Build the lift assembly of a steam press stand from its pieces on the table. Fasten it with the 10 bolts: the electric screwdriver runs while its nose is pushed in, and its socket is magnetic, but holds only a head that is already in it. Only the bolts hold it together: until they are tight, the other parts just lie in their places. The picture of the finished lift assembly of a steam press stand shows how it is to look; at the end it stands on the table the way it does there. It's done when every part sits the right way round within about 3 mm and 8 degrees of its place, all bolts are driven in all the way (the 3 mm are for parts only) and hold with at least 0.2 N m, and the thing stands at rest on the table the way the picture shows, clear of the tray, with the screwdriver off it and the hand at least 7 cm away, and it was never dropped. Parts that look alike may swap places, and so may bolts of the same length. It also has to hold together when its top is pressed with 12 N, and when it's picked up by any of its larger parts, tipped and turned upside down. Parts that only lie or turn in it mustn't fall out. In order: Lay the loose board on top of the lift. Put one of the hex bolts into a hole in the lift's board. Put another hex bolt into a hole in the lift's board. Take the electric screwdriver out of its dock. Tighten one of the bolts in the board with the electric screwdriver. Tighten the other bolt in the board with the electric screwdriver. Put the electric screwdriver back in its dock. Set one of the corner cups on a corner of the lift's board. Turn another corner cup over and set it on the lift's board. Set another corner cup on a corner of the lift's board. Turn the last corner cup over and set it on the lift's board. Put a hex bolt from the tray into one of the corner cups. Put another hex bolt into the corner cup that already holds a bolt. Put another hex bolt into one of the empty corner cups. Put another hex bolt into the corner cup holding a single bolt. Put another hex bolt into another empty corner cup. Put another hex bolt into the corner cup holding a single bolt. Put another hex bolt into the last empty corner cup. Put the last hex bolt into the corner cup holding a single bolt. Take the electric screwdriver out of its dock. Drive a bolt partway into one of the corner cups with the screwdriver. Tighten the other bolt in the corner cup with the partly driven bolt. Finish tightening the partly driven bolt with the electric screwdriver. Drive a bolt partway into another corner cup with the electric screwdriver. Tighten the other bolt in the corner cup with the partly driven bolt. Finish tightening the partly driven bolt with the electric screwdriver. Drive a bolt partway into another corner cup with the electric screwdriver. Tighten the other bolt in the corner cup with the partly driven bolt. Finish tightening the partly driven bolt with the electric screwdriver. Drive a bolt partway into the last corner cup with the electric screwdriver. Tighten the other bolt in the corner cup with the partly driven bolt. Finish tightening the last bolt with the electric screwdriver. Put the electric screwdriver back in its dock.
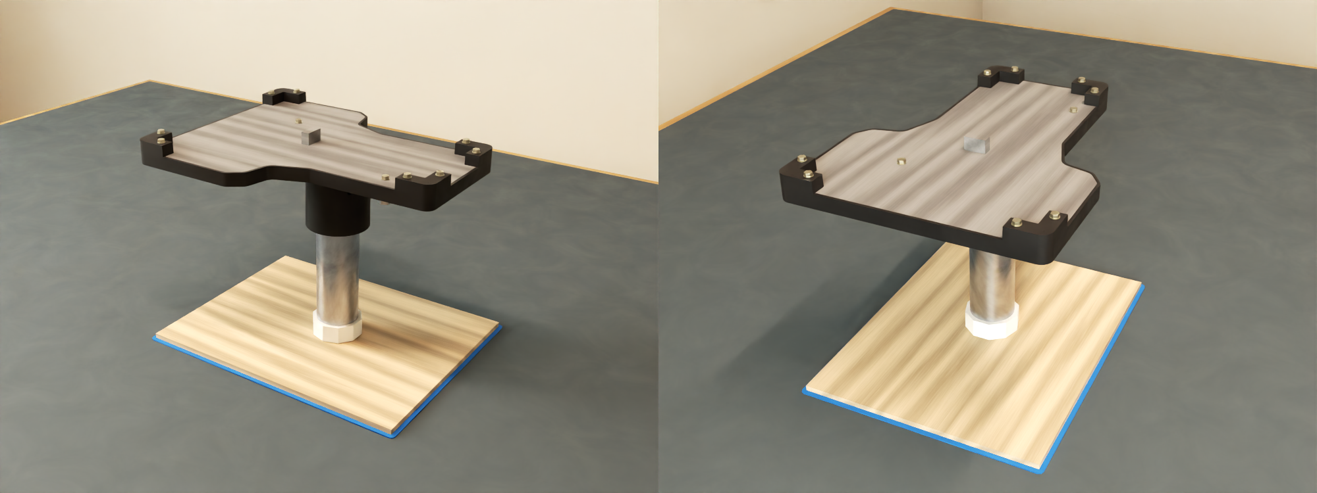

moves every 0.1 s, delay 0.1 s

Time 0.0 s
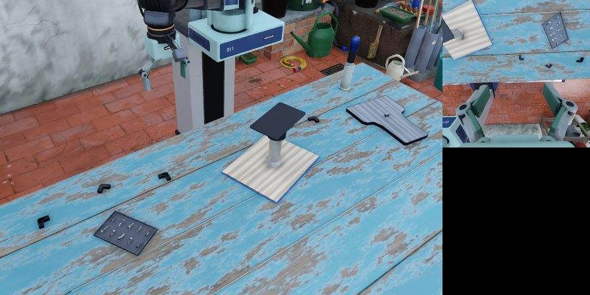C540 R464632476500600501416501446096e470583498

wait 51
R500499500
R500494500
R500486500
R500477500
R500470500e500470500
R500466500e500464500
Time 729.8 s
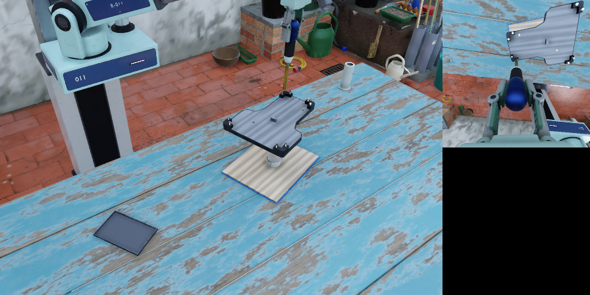C540 R550618520499600504427502432034e527570524

hold
hold
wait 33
R499500500
R497501501
R495502502
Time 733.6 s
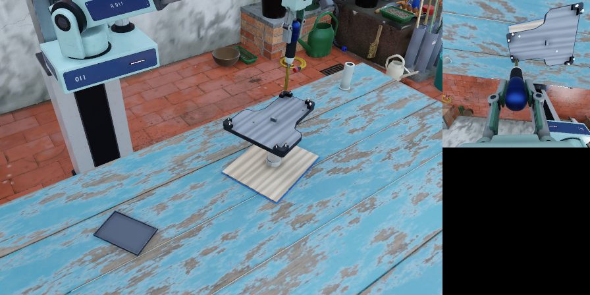C540 R550619519499600504427502432034e528570523

R494503502
R495503502
R496503502
R498502502
hold
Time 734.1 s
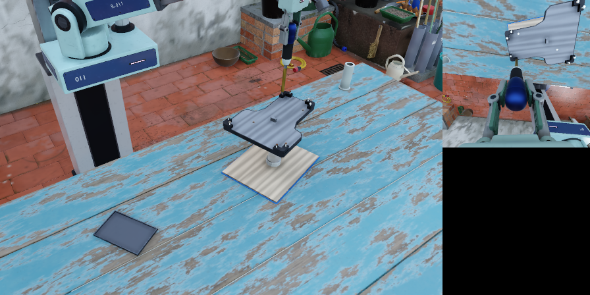C540 R548620520499600504427502432034e526571524

R499500501
hold
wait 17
R501499499
hold
hold
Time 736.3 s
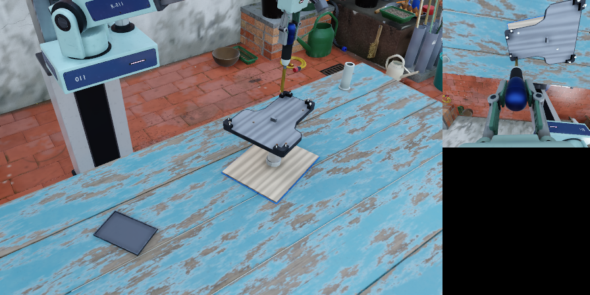C540 R548621520499600504427502432034e525572525

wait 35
R501499500
hold
hold
hold
R499499500500500499500
hold
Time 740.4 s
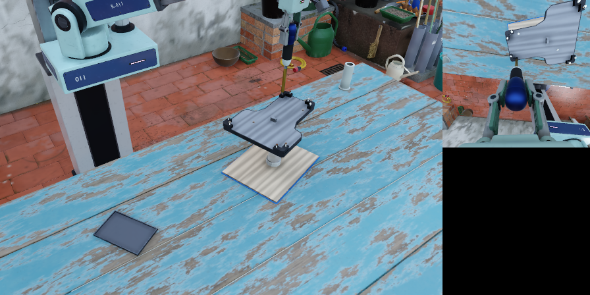C540 R548621520499600504427502432034e526572524

hold
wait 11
R500500500
hold
R501501501
hold
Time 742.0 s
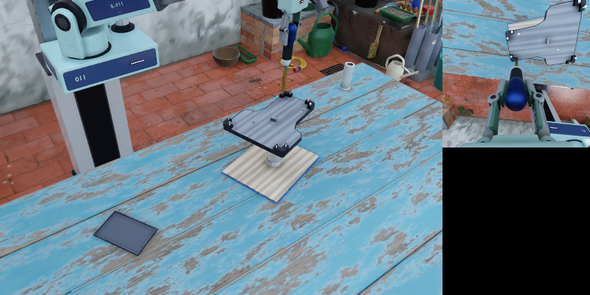C540 R548621520500600504427502432034e525572524

R501502501
hold
R500503500501500500500
R500504500
hold
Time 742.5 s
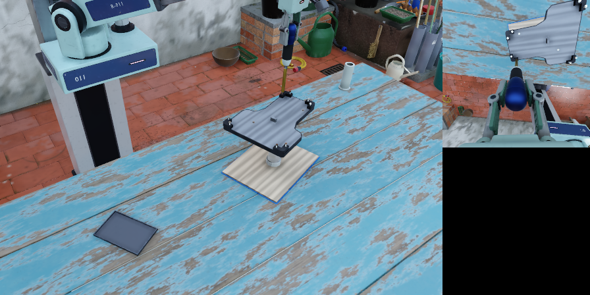C540 R548621520499600504427502432034e526572525

hold
R500503500
R501504500
hold
hold
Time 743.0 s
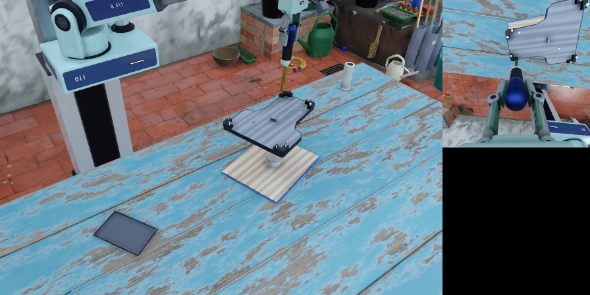C540 R548622520499600505427502432034e526572524

hold
hold
hold
hold
hold
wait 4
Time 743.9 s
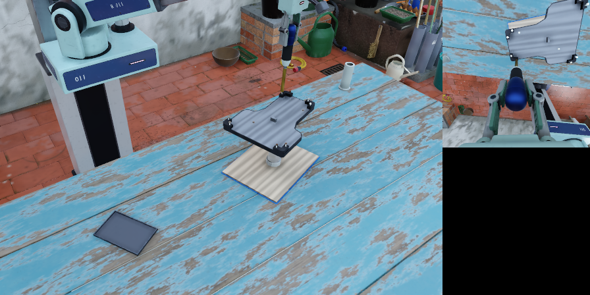C540 R548622520498600505427502432034e526573524

hold
hold
hold
hold
hold
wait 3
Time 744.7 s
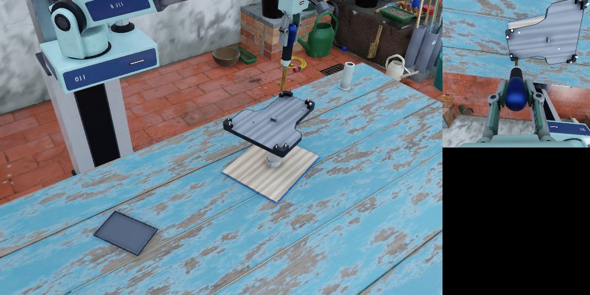C540 R548622520498600505427502432034e526573524

hold
hold
hold
hold
hold
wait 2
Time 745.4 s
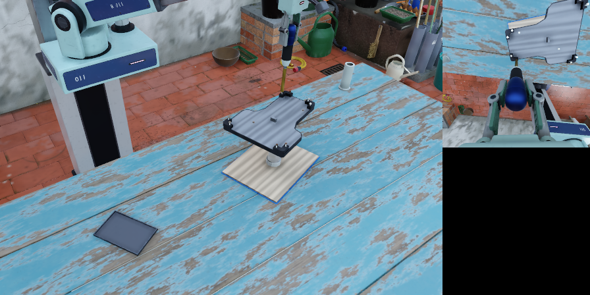C540 R548622520498600505427502432034e526573524

hold
hold
hold
hold
hold
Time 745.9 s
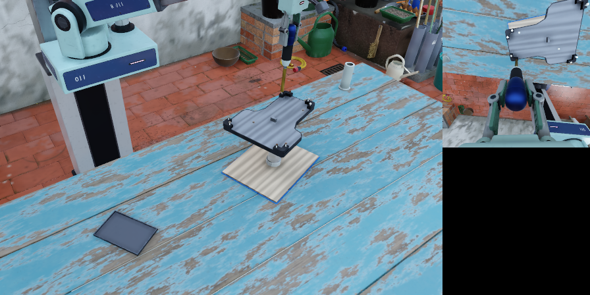C540 R548622520498600505427502432034e526573524

hold
hold
hold
hold
hold
hold
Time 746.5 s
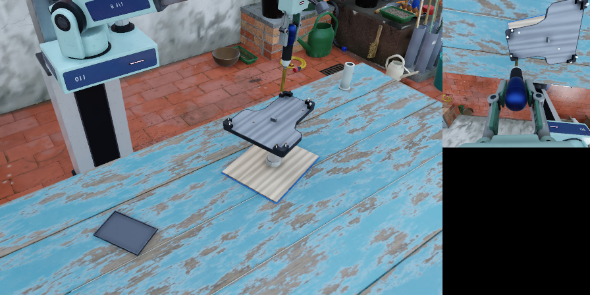C540 R548622520498600505427502432034e526573524

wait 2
R500503499
R500502499
hold
R501501499
hold
R501501499
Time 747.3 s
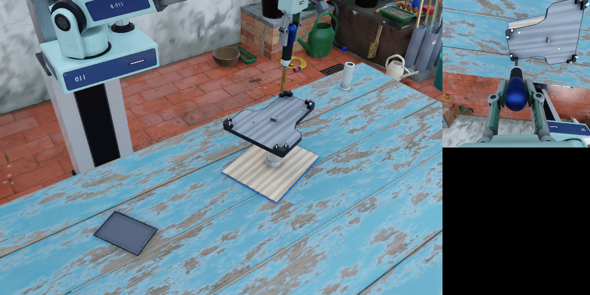C540 R548621520499600505427502432034e526572524

R500501499
R500500499
R500500500
hold
R500500500
hold
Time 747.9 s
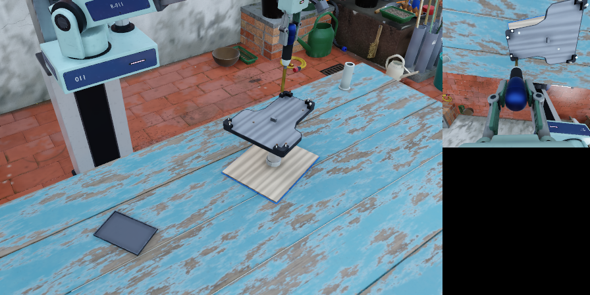C540 R548621520499600505427502432034e525572524

hold
hold
hold
hold
hold
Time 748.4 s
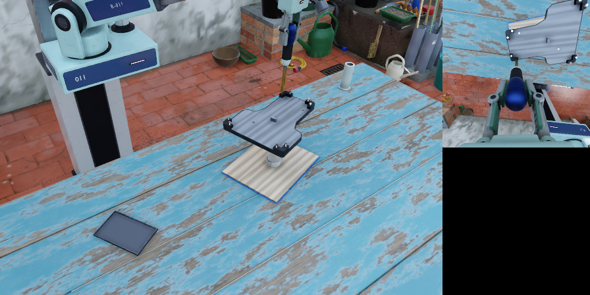C540 R548621520499600505427502432034e525572524

hold
hold
R501499500
R501498500
R502496499
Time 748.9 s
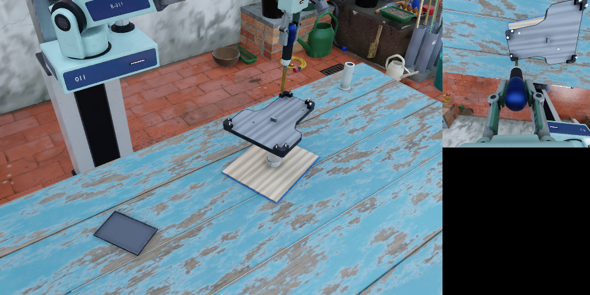C540 R548621520499600505427502432034e525572524

R504494497499500500500
R505494495
R505496496499499501500
hold
R501498499
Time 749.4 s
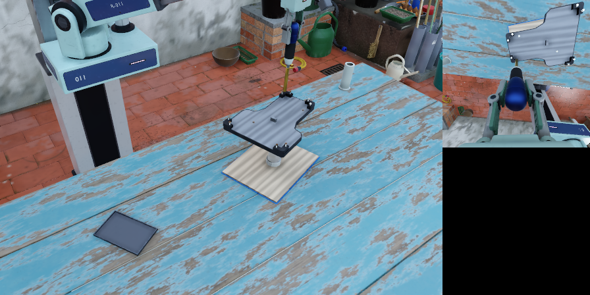C540 R550619519499600503427501432034e527570523

hold
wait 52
R500500501
R498500502
R497501503
R496501504
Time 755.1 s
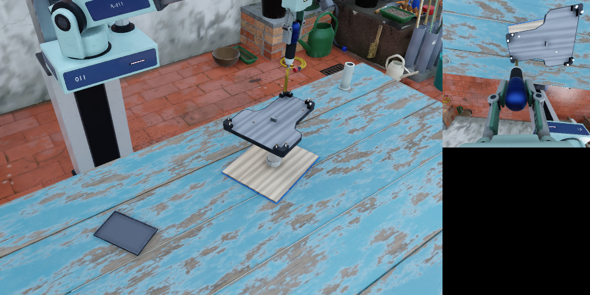C540 R550619519498600503427501431034e528570524

R496502505
R497502505
R498502503
hold
hold
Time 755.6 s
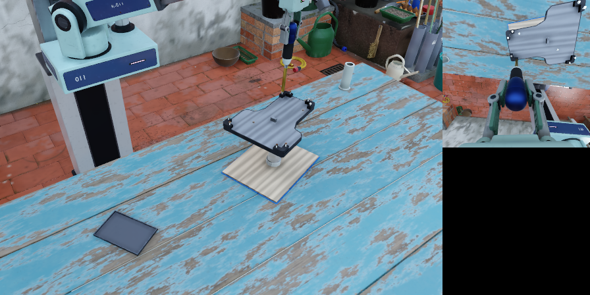C540 R548620521498600503427501431034e526572525

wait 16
R500500501
R500500502
hold
hold
hold
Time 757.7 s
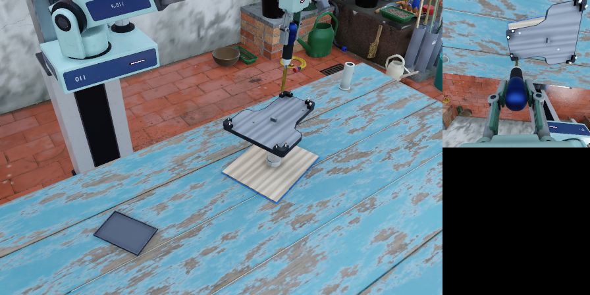C540 R548621521498600503427501431034e526572526

hold
hold
hold
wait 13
R500500500
hold
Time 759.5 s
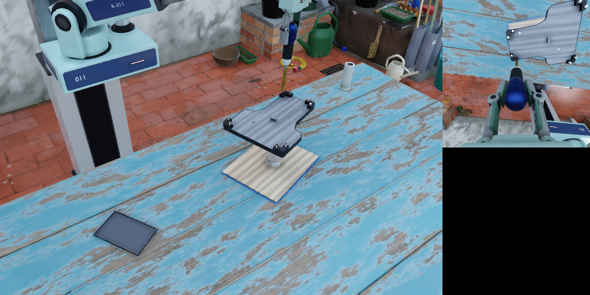C540 R548621521498600503427501431034e526572526

R500501500
R500501501
R500501501
R500501501
R500502501
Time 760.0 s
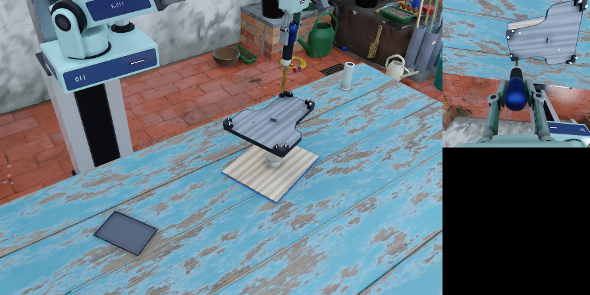C540 R549621521498600503427501431034e526572526

hold
R499503500
hold
R499503500
hold
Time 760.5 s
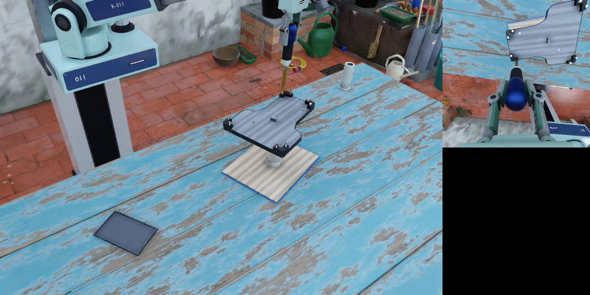C540 R548622521499600503427501431034e526573526

hold
hold
hold
hold
hold
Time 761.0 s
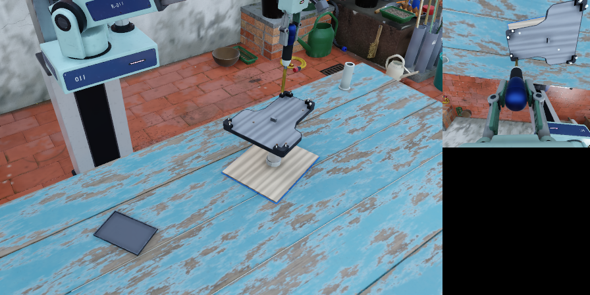C540 R548622521499600502427501431034e526573526

hold
hold
hold
hold
hold
hold
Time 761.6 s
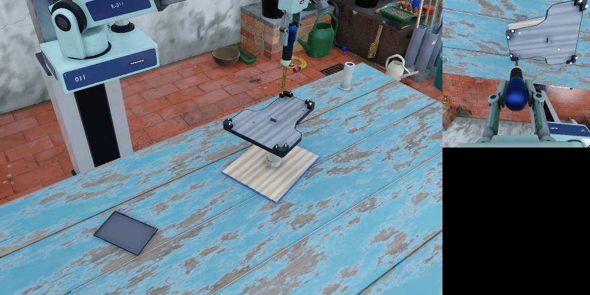C540 R548622521499600502427501431034e526573526

hold
hold
hold
hold
hold
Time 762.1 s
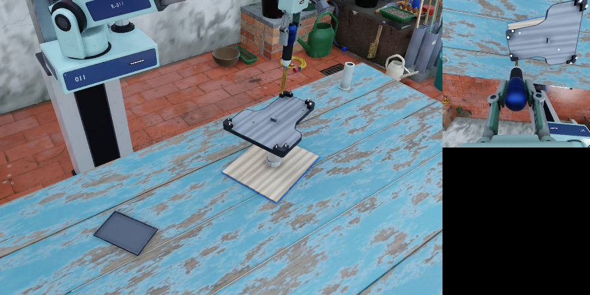C540 R548622521499600502427501431034e526573526

hold
hold
hold
hold
hold
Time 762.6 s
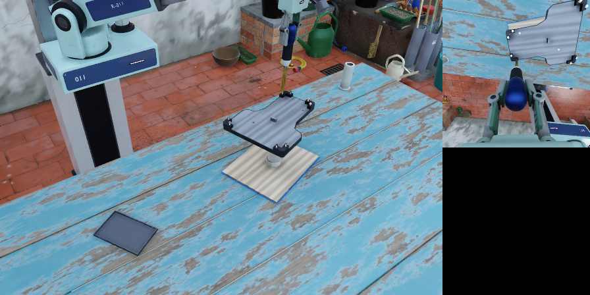C540 R548622521499600502427501431034e526573526

hold
hold
hold
hold
hold
hold
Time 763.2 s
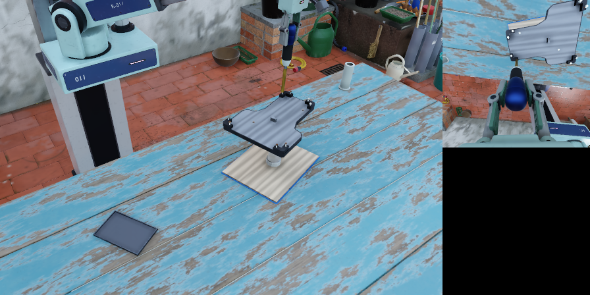C540 R548622521499600502427501431034e526573526

hold
hold
hold
hold
hold
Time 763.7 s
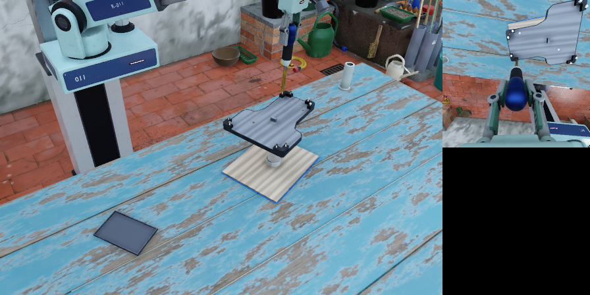C540 R548622521499600503427501431034e526573526

hold
hold
hold
hold
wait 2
R500502499
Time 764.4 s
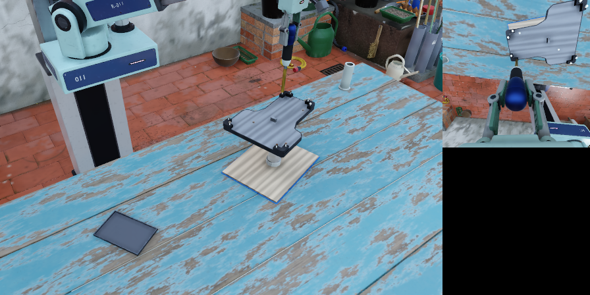C540 R548622521499600503427501431034e526573526

hold
R500503500
R500503501
hold
hold
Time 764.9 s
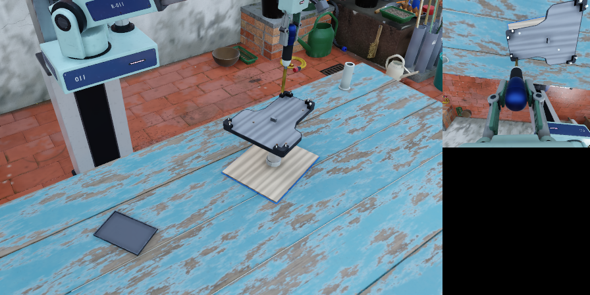C540 R548622521499600502427501431034e526573526

R499503501
R499503500
R499503500
R499503499
R500503499
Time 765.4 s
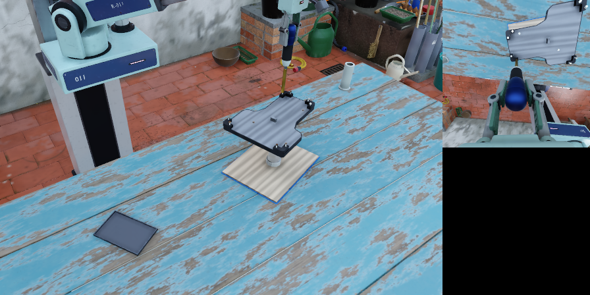C540 R548622521499600502427501431034e526573526

hold
R501503500
hold
R500504501
hold
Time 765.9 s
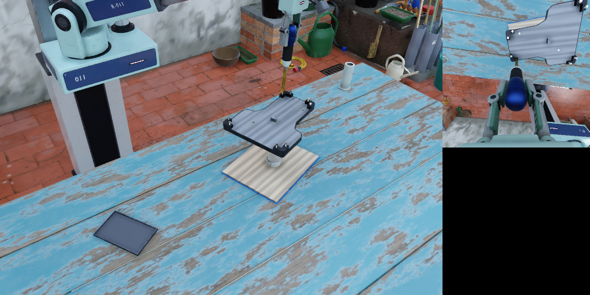C540 R548622521499600503427501431034e526573526

hold
R500503500
hold
hold
hold
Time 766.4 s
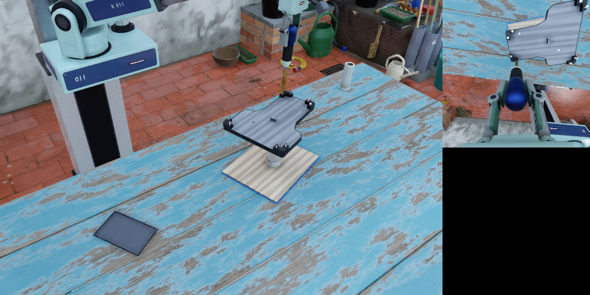C540 R548622521499600502427501431034e526573526

hold
hold
hold
hold
hold
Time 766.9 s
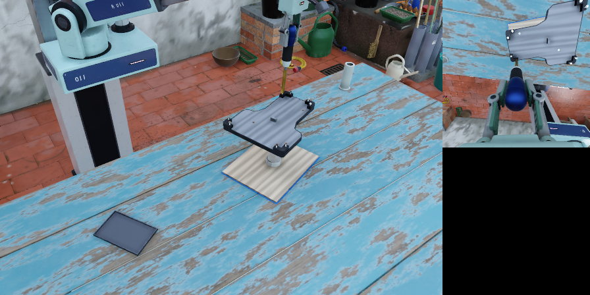C540 R548622521499600503427501431034e526573526

hold
hold
hold
hold
hold
